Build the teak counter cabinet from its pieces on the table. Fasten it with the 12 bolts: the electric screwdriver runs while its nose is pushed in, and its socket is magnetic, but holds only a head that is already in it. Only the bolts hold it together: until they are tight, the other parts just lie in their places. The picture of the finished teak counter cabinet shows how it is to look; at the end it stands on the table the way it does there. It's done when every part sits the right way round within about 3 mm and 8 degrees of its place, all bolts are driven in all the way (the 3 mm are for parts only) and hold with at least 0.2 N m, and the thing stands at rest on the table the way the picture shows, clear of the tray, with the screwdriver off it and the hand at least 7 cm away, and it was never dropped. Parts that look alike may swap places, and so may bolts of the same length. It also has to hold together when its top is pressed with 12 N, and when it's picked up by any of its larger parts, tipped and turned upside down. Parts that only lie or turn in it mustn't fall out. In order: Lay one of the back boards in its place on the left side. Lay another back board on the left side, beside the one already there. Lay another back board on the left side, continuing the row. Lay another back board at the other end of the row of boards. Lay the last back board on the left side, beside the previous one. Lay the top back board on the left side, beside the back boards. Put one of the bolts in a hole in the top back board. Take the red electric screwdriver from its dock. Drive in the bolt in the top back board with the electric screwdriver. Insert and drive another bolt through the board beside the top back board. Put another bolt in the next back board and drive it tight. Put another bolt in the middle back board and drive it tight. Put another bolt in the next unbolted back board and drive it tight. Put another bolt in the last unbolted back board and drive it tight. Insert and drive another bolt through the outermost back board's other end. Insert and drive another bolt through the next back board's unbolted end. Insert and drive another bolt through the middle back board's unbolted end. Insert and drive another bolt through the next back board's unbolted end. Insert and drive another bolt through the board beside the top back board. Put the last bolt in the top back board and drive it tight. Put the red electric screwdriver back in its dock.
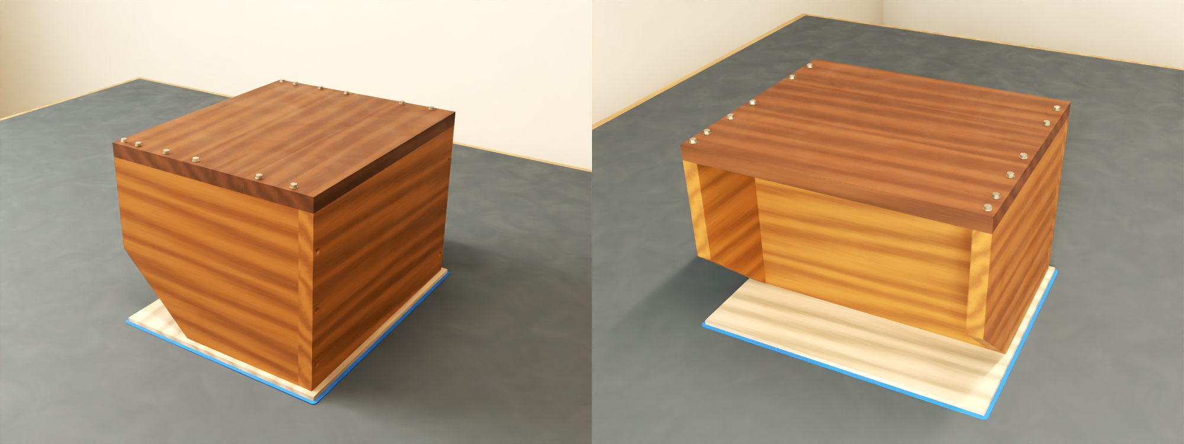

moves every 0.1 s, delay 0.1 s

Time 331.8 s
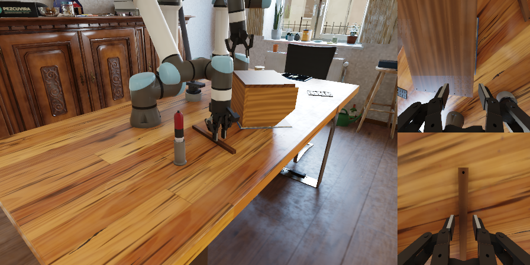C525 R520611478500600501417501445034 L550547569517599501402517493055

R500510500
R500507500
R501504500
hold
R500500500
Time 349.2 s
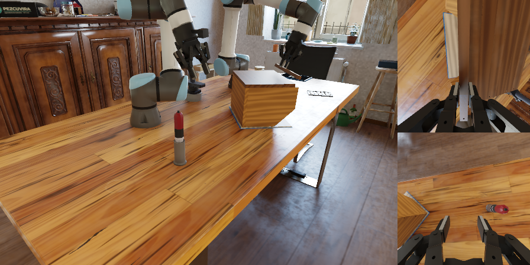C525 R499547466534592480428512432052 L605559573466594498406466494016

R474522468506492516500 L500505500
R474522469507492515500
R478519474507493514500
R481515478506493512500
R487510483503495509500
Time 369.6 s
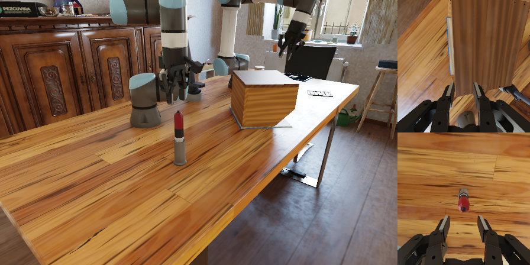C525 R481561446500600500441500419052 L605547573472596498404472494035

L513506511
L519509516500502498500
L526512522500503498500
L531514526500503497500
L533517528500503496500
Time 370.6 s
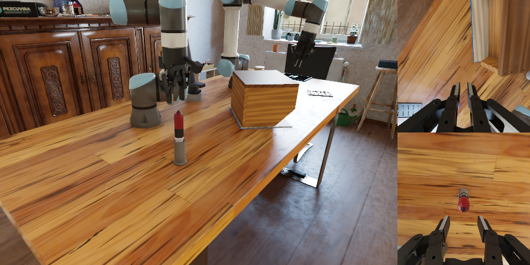C525 R481561446500600500441500419052 L632561595480598499402480503013

L537517532500503496500
L537517531500504496500
L537517531501504495500
L536517530501504495500
L536517530500504496500
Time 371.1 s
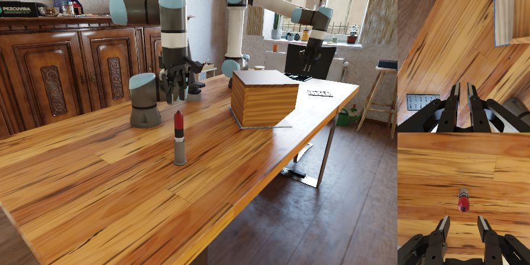C525 R481561446500600500441500419052 L652570612486599500402486510013

L536518530500503496500
L536518530500503496500
L536518531500504496500
L536518531500504496500
L536517531500504495500
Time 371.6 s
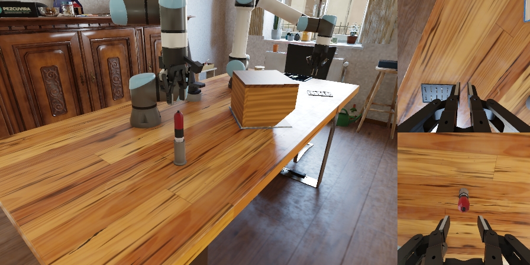C525 R481561446500600500441500419052 L671579629491600500402492517013

L536517530500503495500
L536516529500503496500
L532515525500503497500
L527512521500503497500
L519508515501502497500
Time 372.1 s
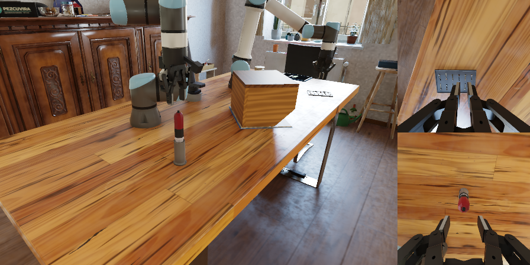C525 R481561446500600500441500419052 L690588645497600500403497523013

L513506511
L507502505500500498500
hold
L500500500
hold
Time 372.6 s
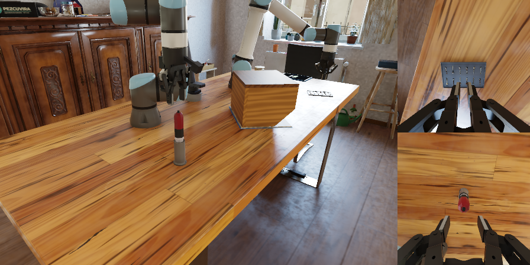C525 R481561446500600500441500419052 L697591650500600500403500525013

hold
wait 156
L500501500499500501500
L501503500497500501500
L503505500494500501500
L504506499492500502500
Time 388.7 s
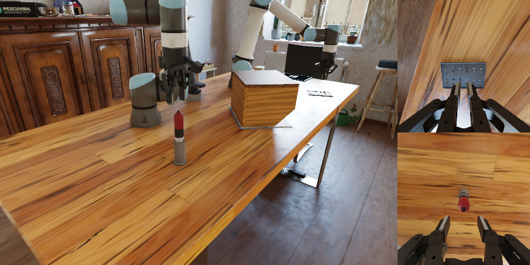C525 R481561446500600500441500419052 L697591650500600499403500525013

L506508499489499503500
L508511499486499503500
L509512501484499503500
L510512501483499504500
L510512501483499504500
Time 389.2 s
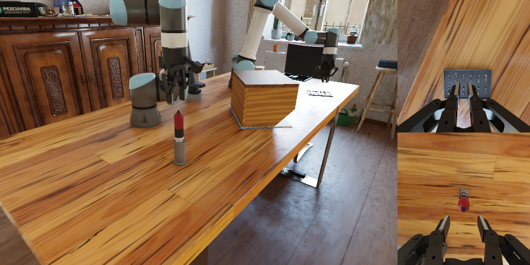C525 R481561446500600500441500419052 L700597649495597477403500524013

L509514501484499504500
L507514500486499503500
L507516500488499502500
L505516500491499502500
L503515500494500502500
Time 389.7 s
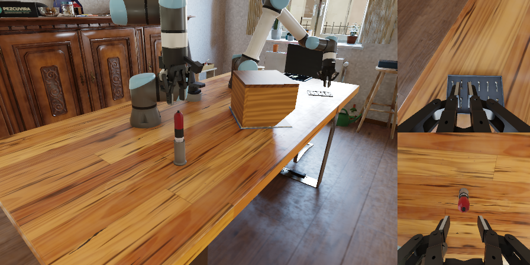C525 R481561446500600500441500419052 L704603649490588454403500522013

L502511501497500500500
L500509501
L500505500
hold
hold
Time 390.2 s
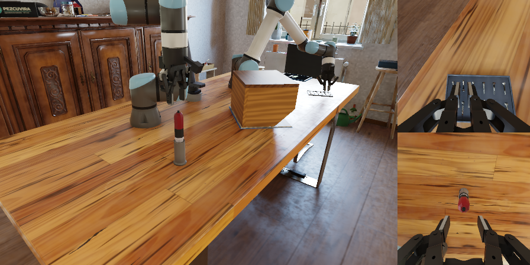C525 R481561446500600500441500419052 L706610650489584447402500522013

hold
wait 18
L499502500
L499504500
L500506500
L500506499
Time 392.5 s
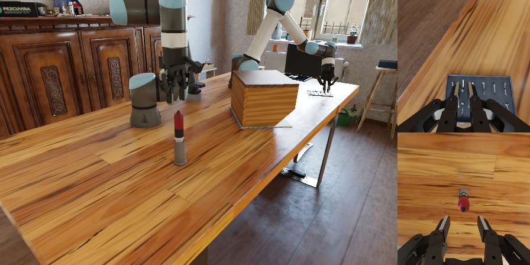C525 R481561446500600500441500419052 L705610649489584447402501522013

L500505499499500501500
L501504500
L501505501500500500500
L500504500
L500504500
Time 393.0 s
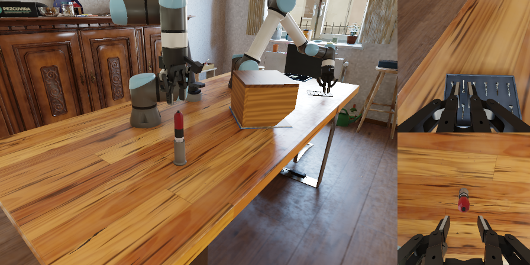C525 R481561446500600500441500419052 L706613649488584447402500522013

L500503500
L499503500
L499502500
L500500500
hold
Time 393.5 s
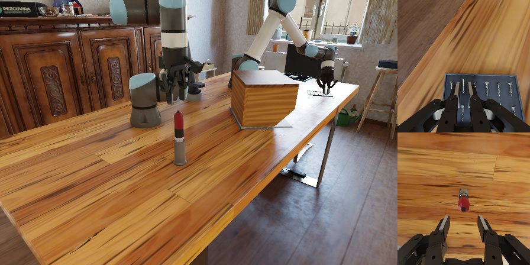C525 R481561446500600500441500419052 L706615649488584447402500522013

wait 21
L500500500500500500493
L500500500500500500493
L500500500500500500494
hold
hold
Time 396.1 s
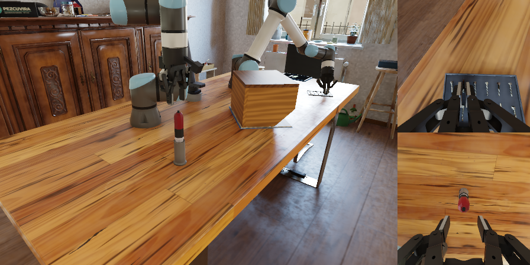C525 R481561446500600500441500419052 L706615649488584447402500522006

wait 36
L499498500
L499495500
L497491499501499501500
L494488496502497503500
L488484493503495505500
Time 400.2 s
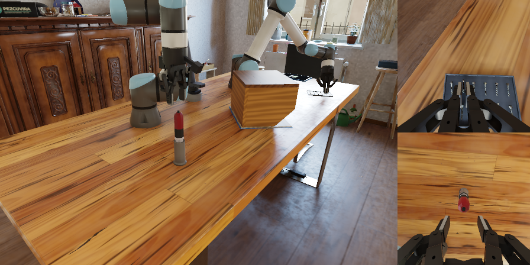C525 R481561446500600500441500419052 L705613649488584447402499521006

L483481490504493507500
L478481488505491509500
L472481485506490511500
L470483483506489512500
L469483481507488512500
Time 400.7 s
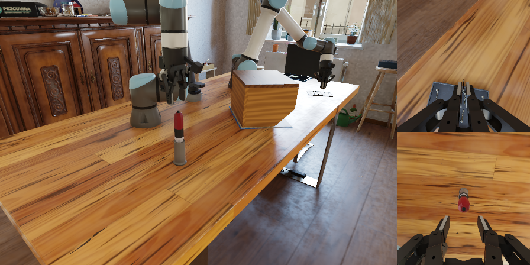C525 R481561446500600500441500419052 L695603644484586452401485506006

L468484482507488512500
L468484482507488511500
L469484483508488511500
L469483484508488511500
L469483483508488511500
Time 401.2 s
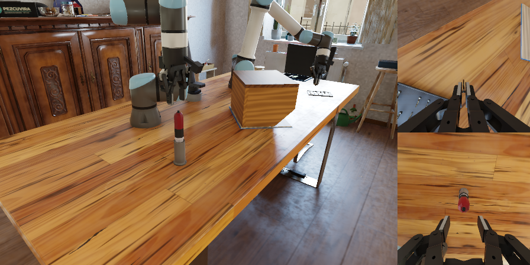C525 R481561446500600500441500419052 L679595635477588458407468483006

L469483483509488511500
L469483483509488511500
L470483483509488510500
L469483483509487510500
L468484483509488509500
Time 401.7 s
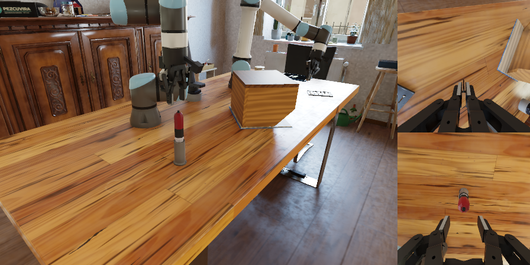C525 R481561446500600500441500419052 L661585625468589467424455453006

L468484483510488509500
L469484482510488509500
L469484482510488509500
L468483483510487509500
L470483484510488508500
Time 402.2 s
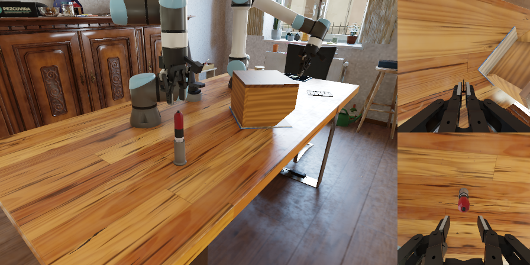C525 R481561446500600500441500419052 L643576615461589476445456429006

L470482483511488508500
L470483483511488507500
L469482483511487507500
L469483484512488507500
L469483484512488507500
